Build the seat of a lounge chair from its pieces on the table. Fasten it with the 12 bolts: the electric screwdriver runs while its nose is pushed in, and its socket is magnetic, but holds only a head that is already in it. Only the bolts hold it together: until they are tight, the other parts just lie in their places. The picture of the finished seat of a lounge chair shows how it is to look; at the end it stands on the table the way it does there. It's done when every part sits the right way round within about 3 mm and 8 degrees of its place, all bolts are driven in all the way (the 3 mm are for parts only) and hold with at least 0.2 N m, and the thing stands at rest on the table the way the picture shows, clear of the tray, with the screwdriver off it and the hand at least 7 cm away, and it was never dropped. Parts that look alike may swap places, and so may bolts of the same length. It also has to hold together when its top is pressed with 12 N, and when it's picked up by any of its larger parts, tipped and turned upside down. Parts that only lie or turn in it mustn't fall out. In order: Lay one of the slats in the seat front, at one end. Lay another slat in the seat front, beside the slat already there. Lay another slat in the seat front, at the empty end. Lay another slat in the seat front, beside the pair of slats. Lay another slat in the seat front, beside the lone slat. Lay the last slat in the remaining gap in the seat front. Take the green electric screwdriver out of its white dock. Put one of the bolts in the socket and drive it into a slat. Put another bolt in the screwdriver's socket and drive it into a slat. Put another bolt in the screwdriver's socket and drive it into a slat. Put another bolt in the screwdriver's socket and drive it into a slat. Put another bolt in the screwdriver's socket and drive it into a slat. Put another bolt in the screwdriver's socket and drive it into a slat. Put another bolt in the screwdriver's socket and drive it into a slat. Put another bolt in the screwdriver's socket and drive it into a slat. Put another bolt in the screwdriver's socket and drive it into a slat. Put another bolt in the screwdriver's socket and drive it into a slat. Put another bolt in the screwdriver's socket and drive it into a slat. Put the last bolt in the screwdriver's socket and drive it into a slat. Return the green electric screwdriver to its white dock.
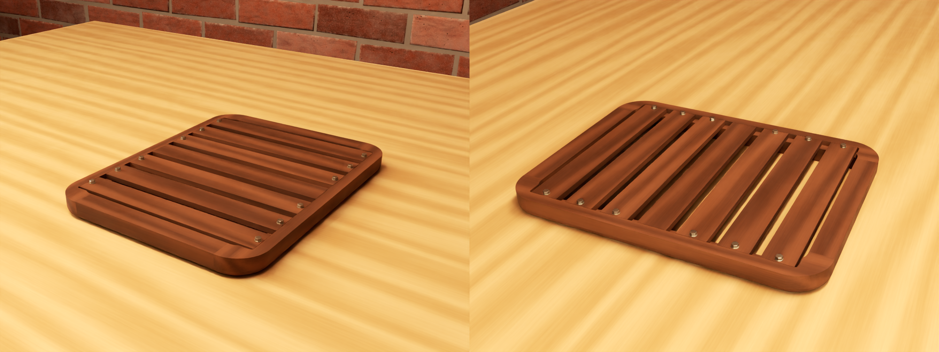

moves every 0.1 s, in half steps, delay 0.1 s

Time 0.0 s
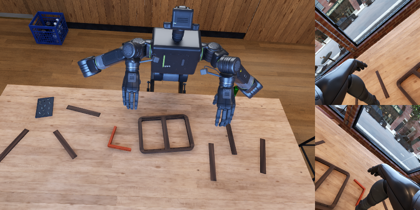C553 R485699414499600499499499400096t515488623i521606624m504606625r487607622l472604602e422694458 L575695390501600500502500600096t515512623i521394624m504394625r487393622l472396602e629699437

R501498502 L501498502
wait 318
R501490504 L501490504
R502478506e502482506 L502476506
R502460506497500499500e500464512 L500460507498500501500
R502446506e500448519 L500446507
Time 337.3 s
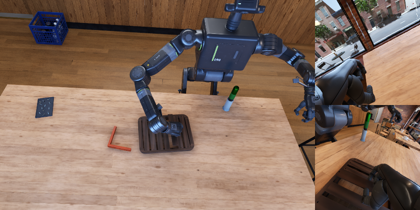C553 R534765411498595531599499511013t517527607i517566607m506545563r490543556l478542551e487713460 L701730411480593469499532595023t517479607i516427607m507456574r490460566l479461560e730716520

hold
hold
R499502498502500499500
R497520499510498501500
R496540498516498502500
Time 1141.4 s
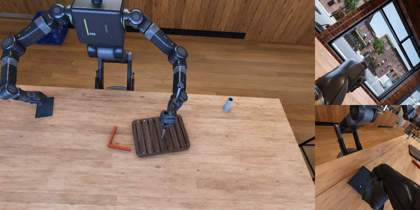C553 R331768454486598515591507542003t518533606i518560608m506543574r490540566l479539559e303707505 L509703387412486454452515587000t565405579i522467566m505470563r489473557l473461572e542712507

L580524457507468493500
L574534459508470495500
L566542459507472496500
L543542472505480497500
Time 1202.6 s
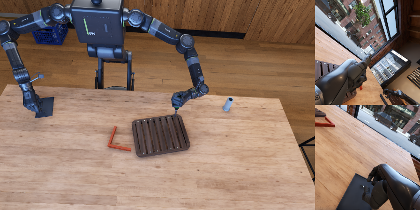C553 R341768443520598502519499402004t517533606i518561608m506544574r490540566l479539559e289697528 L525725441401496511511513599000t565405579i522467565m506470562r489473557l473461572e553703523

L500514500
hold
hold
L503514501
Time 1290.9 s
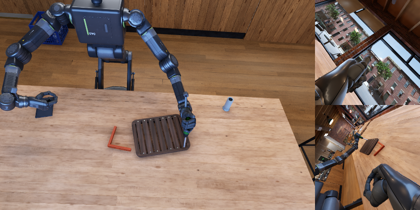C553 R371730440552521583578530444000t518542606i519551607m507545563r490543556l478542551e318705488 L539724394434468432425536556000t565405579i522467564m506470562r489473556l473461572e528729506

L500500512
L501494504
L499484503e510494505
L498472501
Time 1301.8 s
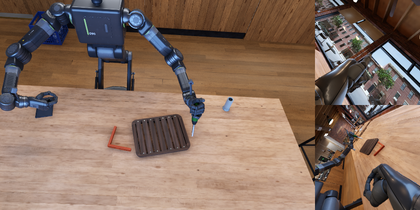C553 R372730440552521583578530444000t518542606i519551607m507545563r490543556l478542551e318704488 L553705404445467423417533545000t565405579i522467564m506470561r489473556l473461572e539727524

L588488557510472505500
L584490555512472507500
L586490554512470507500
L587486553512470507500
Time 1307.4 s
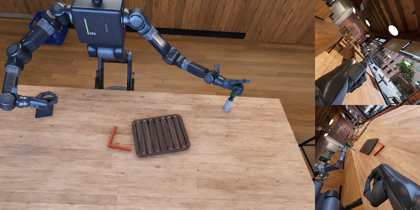C553 R372730440552521583578530444000t518542606i519551607m507545563r490543556l478542551e318704488 L629723444523495403404512476000t565405579i522467564m505470561r489473556l473461572e535735534

hold
hold
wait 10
L498498501
L498502501
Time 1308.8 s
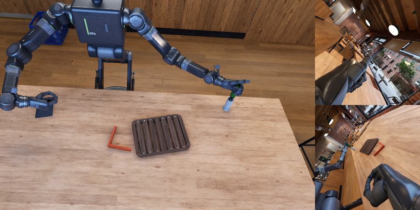C553 R372730440552521583578530444000t518542606i519551607m507545563r490543556l478542551e318704488 L629723444523495403404512476000t565405579i522467564m505470561r489473556l473461572e535735534

L499506503
L498508504
L497508502
L496508501
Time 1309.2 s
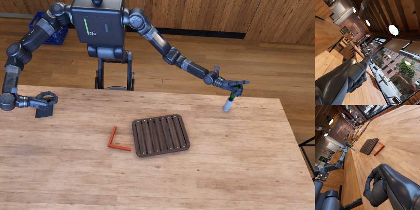C553 R372730440552521583578530444000t518542606i519551607m507545563r490543556l478542551e318704488 L629725444523495403404512476000t565405579i522467564m505470561r489473556l473461572e535735534

L497508499
L498508501
L498506501
L497508502
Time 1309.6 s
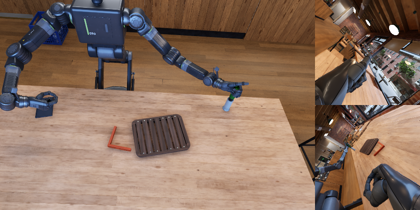C553 R372730440552521583578530444000t518542606i519551607m507545563r490543556l478542551e318704488 L629727443523495403404512476000t565405579i522467564m505470561r489473556l473461572e535734534

L496510501
L496510501
L498496501
Lr500498496
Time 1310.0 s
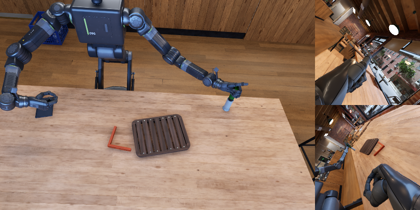C553 R371730440552521583578530444000t518542606i519551607m507545563r490543556l478542551e318704488 L629728443523496403404512476000t565405579i522467564m506470561r489473556l473461572e535734534

hold
hold
hold
hold
L498496501
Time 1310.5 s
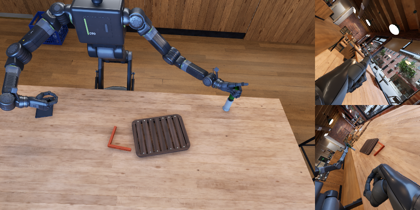C553 R372730440552521583578530444000t518542606i519551607m507545563r490543556l478542551e318704488 L629728443523496403404512476000t565405579i522467564m506470561r489473556l473461572e535735534

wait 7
Li500499496m500498495
Li500496505m500495506r500497508l500498502
Li500483526m500483530r500485531l498489509
Li501461537m499457546r499461545l497476515
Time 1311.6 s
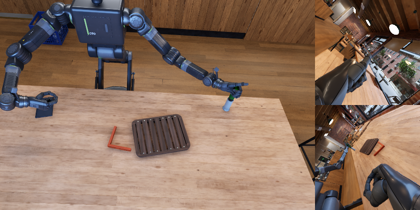C553 R372730440552521583578530444000t518542606i519551607m507545563r490543556l478542551e318704488 L629728444523496403404512476000t564405579i523463575m506466573r489470568l472457577e535735534

Li498456529m499453538r498455537l496478512
L497498499i500473513m499466517r498466516l498485508
Li502488503m500487504r499484505l499491504
Li502496501m500493501r499493502
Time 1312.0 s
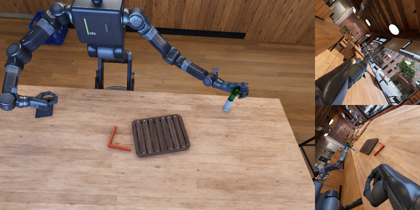C553 R372730440552521583578530444000t518542606i519551607m507545563r490543556l478542551e318704488 L629728443523496403404512476000t564405579i522423604m505421610r487426604l469435590e535734534

hold
L498498501r500498500
hold
L509496511
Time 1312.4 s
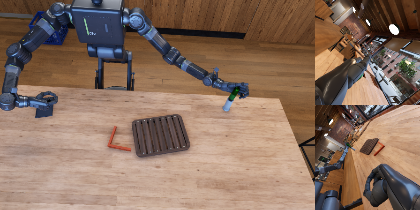C553 R372730440552521583578530444000t518542606i519551607m507545563r490543556l478542551e318704488 L629728443523496403404512476000t564405579i523419605m505416611r487422606l468431591e535734534

L521492522
L535490535
L542490542
L544486545
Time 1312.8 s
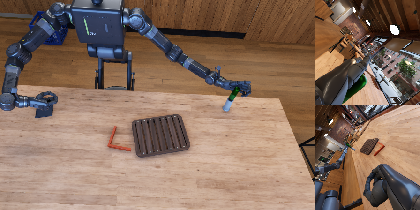C553 R372730440552521583578530444000t518542606i519551607m507545563r490543556l478542551e318704488 L635727449523496403404512476000t564405579i523419605m505416611r487421606l468431591e541729538

L542476546
L537462542
L532450539
L523450528
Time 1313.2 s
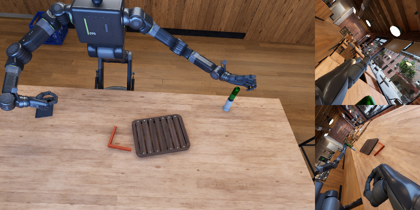C553 R372730440552521583578530444000t518542606i519551607m507545563r490543556l478542551e318704488 L643721457523496403404512477000t564405579i523419605m505416611r487421606l468431591e547721543

L515458519
L505472508
hold
hold
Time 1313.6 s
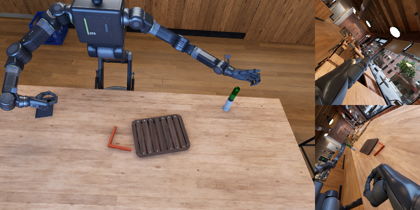C553 R372730440552521583578530444000t518542606i519551607m507545563r490543556l478542551e318704488 L646716459523496403404512477000t564405579i523419605m505416611r487421606l468431591e549718546

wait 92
Rt501505497i501496498
Rt500497501i499505500m500500502r500498502l501499503
Rt499486501i498517501m499499509r500499505l501498507
Rt498479501i497522501m499500508r500498509l500499505
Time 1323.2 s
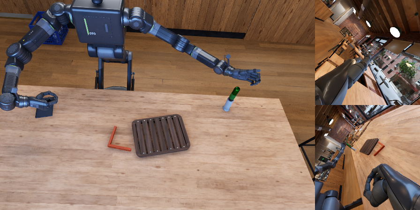C553 R372730440552521583578530444000t518540606i519554607m507544565r490542557l479541552e318704488 L646716459523496403404512476000t564405579i523419605m505416611r487421606l468431591e549718546

Rt499484500i498516500m500500507l500499503
Rt500491500m500500504l500500502
Rt500497499r500500502
Rl500500502
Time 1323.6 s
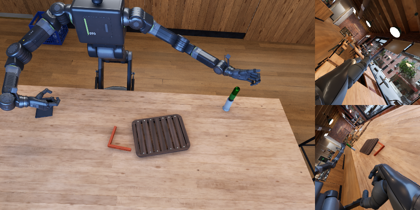C553 R372730440552521583578530444023t517521607i517573608m506544574r490540566l479540558e318704488 L646716459523496403404512476000t564405579i523419605m505416611r487421606l468431591e549718546

hold
hold
hold
hold
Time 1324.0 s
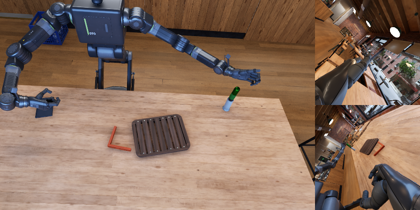C553 R372730440552521583578530444023t516521606i517573608m506544574r490540566l478539559e318704488 L646716459523496403404512476000t564405579i523419605m505416611r487421606l468431591e549718546

hold
hold
hold
hold
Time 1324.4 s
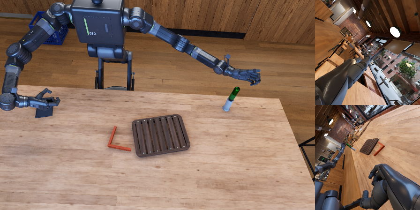C553 R372730440552521583578530444023t516521606i517573608m506544574r490540566l478539559e318704488 L646716459523496403404512476000t564405579i523419605m505416611r487421606l468431591e549718546

done
